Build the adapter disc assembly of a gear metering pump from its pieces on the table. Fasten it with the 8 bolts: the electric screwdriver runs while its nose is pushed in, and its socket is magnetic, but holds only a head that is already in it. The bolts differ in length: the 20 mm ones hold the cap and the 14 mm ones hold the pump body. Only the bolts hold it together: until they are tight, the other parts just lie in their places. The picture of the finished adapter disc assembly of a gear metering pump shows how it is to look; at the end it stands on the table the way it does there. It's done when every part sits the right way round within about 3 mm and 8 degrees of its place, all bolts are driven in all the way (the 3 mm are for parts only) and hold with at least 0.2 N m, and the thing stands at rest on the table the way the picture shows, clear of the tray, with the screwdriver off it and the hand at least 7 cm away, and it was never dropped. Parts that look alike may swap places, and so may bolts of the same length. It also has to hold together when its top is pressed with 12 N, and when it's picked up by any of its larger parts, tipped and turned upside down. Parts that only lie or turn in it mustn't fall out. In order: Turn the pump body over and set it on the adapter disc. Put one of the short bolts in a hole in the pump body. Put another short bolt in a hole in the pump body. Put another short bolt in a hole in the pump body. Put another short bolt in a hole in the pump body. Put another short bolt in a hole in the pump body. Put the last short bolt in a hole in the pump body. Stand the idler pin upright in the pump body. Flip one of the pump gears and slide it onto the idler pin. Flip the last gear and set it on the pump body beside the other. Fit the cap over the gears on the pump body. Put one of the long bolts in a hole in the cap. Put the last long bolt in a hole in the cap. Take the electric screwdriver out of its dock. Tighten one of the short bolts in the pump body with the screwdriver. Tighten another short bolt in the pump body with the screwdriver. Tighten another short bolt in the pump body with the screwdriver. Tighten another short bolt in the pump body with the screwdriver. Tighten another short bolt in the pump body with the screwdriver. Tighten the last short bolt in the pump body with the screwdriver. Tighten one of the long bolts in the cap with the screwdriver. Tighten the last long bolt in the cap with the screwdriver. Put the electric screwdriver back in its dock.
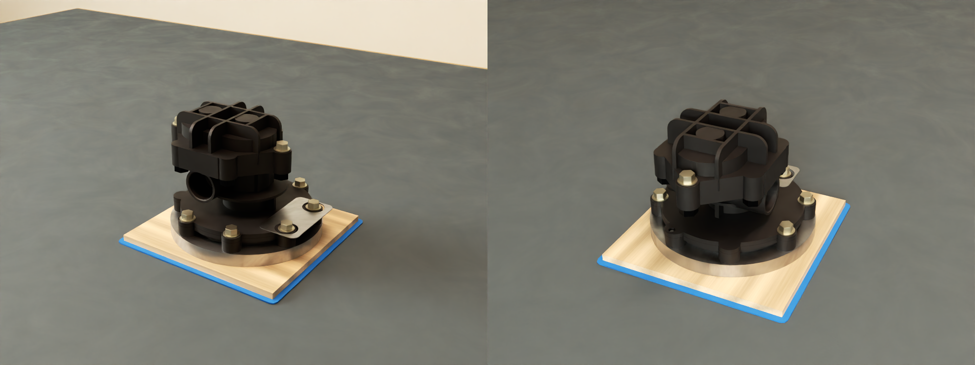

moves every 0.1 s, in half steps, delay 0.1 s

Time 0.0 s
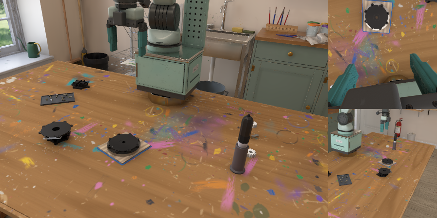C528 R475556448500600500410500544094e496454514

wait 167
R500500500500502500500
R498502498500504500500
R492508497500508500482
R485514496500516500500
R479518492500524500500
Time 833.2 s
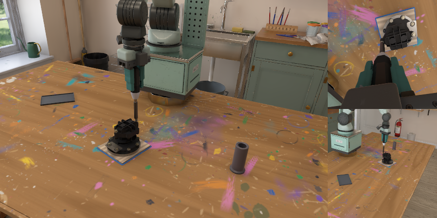C528 R481584445501600500430501429030e494462495

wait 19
R500502500
R502506500
R502508500
R500508500
R500510502
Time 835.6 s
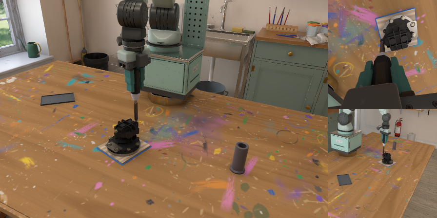C528 R481585444501600500430500429030e494463494

hold
hold
hold
R500506500
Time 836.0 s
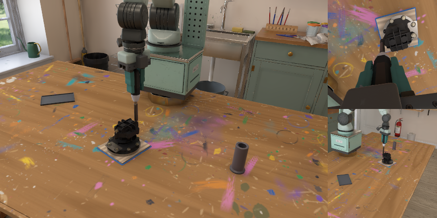C528 R481586445501600499430500429030e494463493

hold
R500506500
R500506502
hold
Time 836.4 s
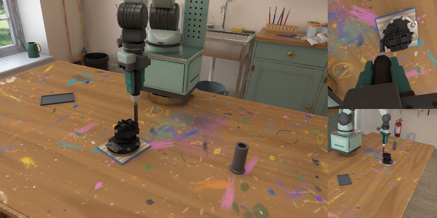C528 R481587444501600499430500429030e494463493

R500506502
R500508502
R500508502
R500508502
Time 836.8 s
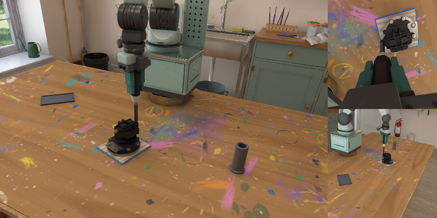C528 R481587444501600499430500429030e494464493

R500508502
R500508502
hold
R500508502
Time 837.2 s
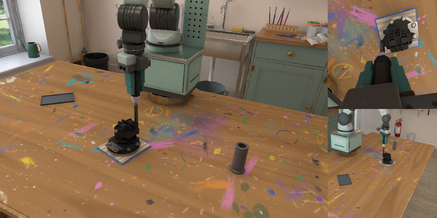C528 R481588444501600499430500429030e494464492

hold
R500508502
hold
R500508502
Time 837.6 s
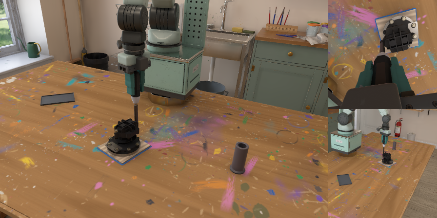C528 R481588444501600499430500429030e494464492

R500510502
hold
hold
hold
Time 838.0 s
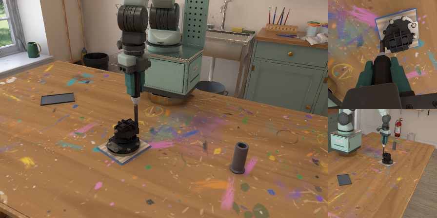C528 R481588444501600499430500429030e493464492

R500508502
hold
R500510502
hold
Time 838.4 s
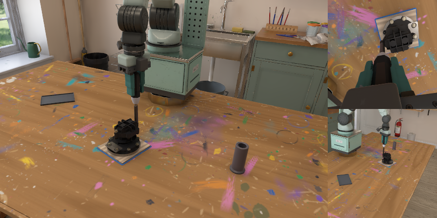C528 R481588444501600499430500429030e493464492

hold
hold
hold
R500510502
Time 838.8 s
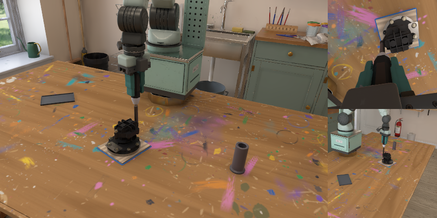C528 R481589444501600499430500429030e493464491

hold
hold
R498508504500500500500
hold
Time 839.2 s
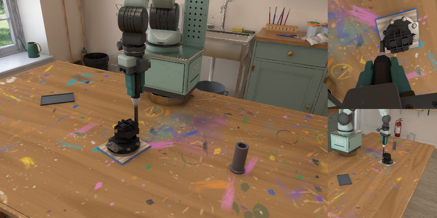C528 R481589444501600499431500428030e493465491

hold
R500508502
hold
hold
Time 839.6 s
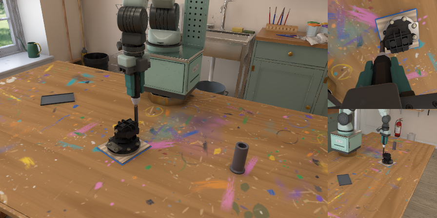C528 R481589444501600499431500428030e493464491

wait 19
R500506502
R498500504
R498490502
R498476502
R491468493502502502500
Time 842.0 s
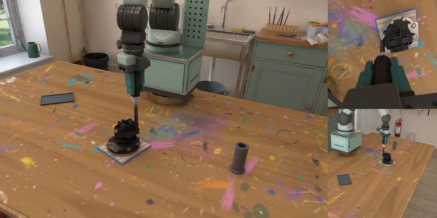C528 R481587444502600499431500428030e493464492

R478466478502504502500
R466478462500506500500
R456490446500508500500
R453500443500508502500
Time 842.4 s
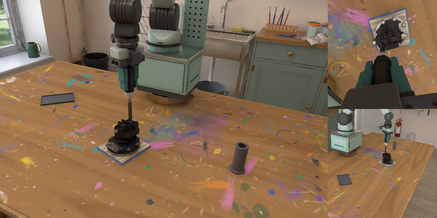C528 R476582438501600500428501431030e492463493

R456506448500506502500
R467508459500504500500
R483508476
R493506489498502500500
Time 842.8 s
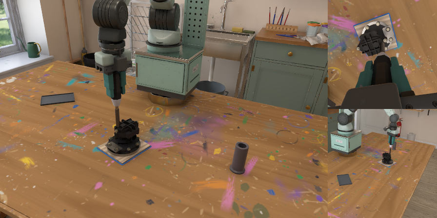C528 R467583428501600501425501434030e488470485

R498502496
hold
hold
R500498500
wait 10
R500498498
R498498496
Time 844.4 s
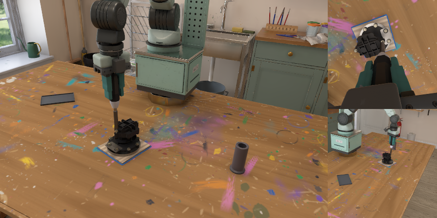C528 R467584427501600500425500434030e488471484

R498502496
R500506498
R500508500
R500510500
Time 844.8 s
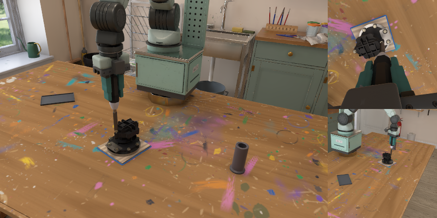C528 R467585427501600500425500434030e487471484

R500510500
R500512500
hold
hold
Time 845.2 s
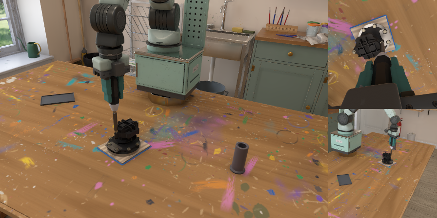C528 R467586427501600500425500434030e487472483

hold
R500504500
R500508500
hold
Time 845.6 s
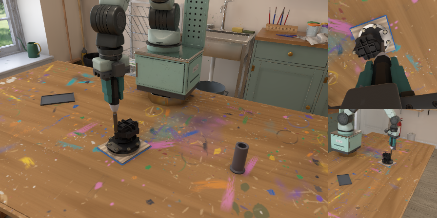C528 R467587427501600500425500434030e487472483

hold
R500508502
hold
R500508500
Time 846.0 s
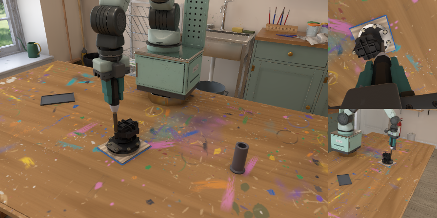C528 R467587427500600500425500434030e487473482

R500508500500500500500
R500510500
hold
hold
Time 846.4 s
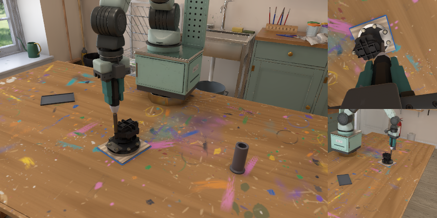C528 R467588426500600500425500434030e487473482

R500508500
R500510500
hold
hold
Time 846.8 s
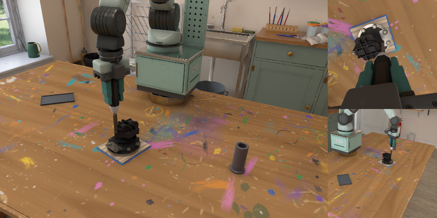C528 R467588426501600500425501434030e487473482

R500510502
hold
hold
hold
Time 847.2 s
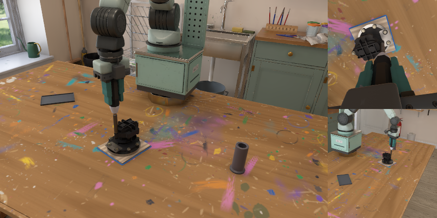C528 R467588427501600500425500434030e487473482

R500510500
hold
hold
R502510500
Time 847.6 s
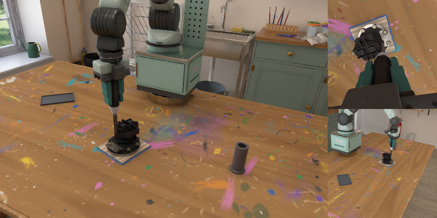C528 R466588427501600500425501434030e487473482

hold
hold
R500510500
hold
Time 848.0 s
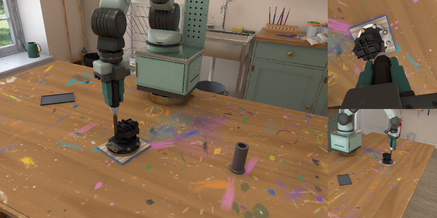C528 R467589426500600500425500434030e487473481

hold
hold
hold
hold
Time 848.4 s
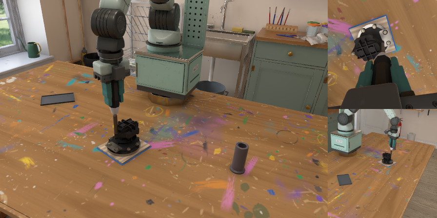C528 R467589426500600500425500434030e487473481

hold
R500508500
R500510500
hold
hold
R500512500
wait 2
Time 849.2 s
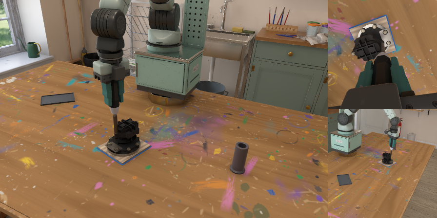C528 R467589426500600500425501434030e487474481

hold
hold
hold
hold
Re488504499
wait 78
R500510502
R500508502
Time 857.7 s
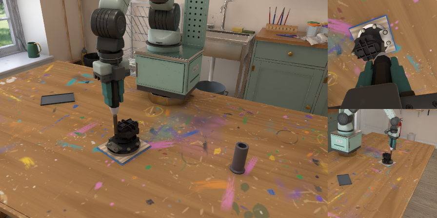C528 R467589426500600500425501434030e485473482

R500498500
R500486500
R506474499
R518460498500502500500
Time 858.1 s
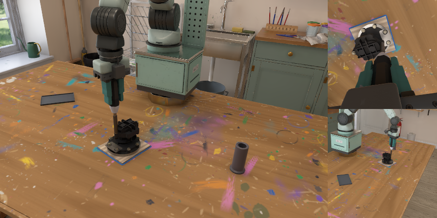C528 R467588427500600500425500434030e485473483

R536458494500504500500
R551468490500504500500
R571478486500506500500
R587488482500508500500
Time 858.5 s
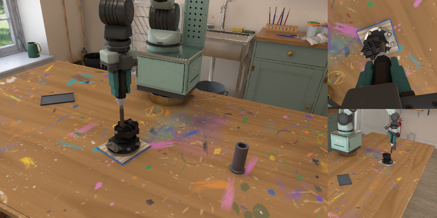C528 R474580425500600500423500436030e490469486

R595492482500508500500
R599494481500508500500
R598494479500510498500
R602496479500510498500
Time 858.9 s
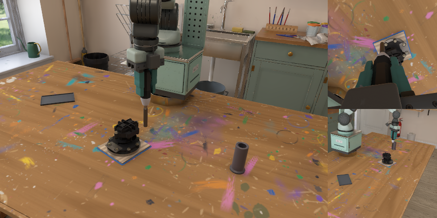C528 R494578422500600500420500440030e500468485

R597496481500508500500
R598494479500508500500
R599496481500508500500
R599498481500508500500
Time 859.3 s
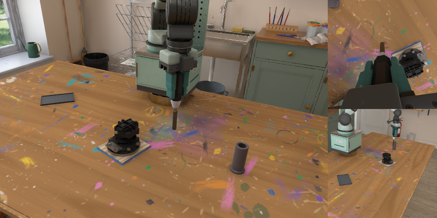C528 R513578418500600500416500446030e511470483

R596498479498508498500
R596498477498508498500
R596496477500510500500
R599498481500510500500
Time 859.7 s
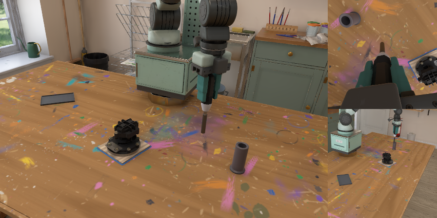C528 R538577413500600499412500452030e521474480

R593502482500508498500e555530488
R579506483500506498500
R565508487500506500500
R547508491
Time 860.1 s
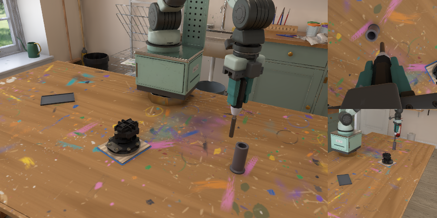C528 R558578409501600500409501458030e532481477

R530508495
R512508497
R504504500
hold
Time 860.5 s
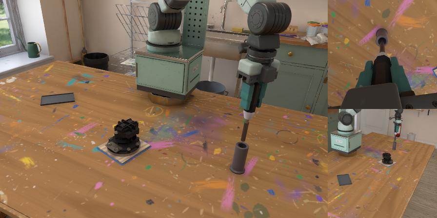C528 R565580408500600500409500459030e536485475

hold
hold
R500498500500502500500
hold
hold
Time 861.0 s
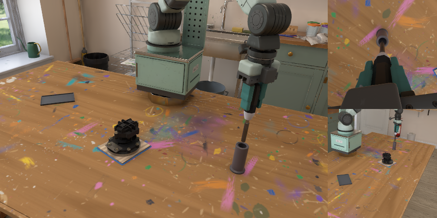C528 R565580408500600500409500460030e536485475

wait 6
R500502500
R500506500
R500516498
R498528498
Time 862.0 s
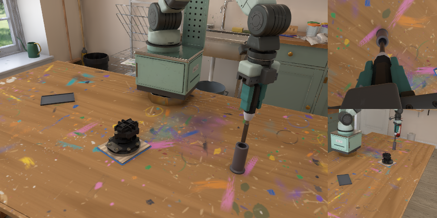C528 R565581408500600500408500460030e537486475

R498542500
R500554500
R500554500
R498548502
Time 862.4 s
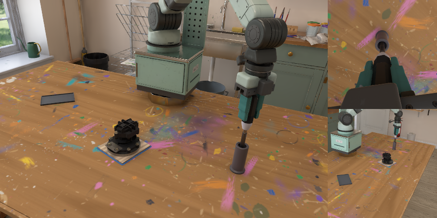C528 R565590407500600500408500460030e538490472

R498540502
R500532500
R502522498
R502514500
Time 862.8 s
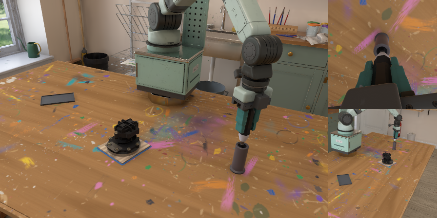C528 R565600408500600500408500460030e539494470

R500506500
hold
hold
hold
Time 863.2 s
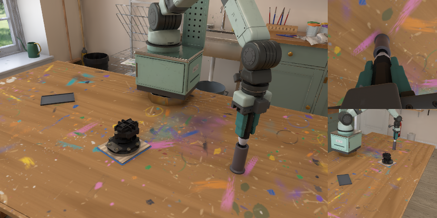C528 R565602408500600500408500460030e539496469

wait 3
R500502500
R500506500
R500508500
R502510500
R502510500
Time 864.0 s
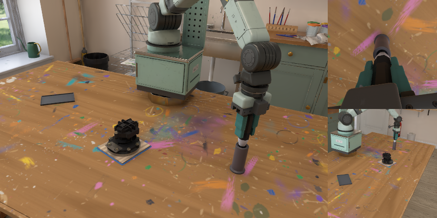C528 R565603408500600500408500460030e539496468

R500508500
R500506500
R500508500
hold
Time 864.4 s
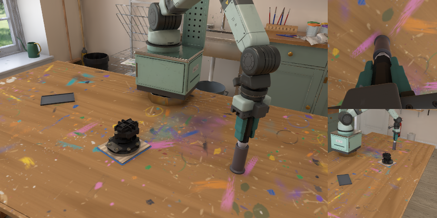C528 R565605407501600500408500460030e539498468

R500496500
hold
hold
hold
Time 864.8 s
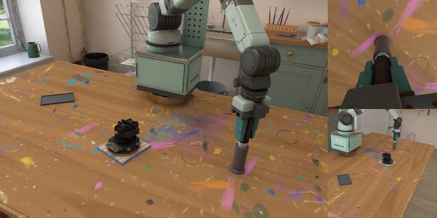C528 R565606407500600500408500460030e540498468

hold
hold
R500500502500500500528
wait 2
R498500500
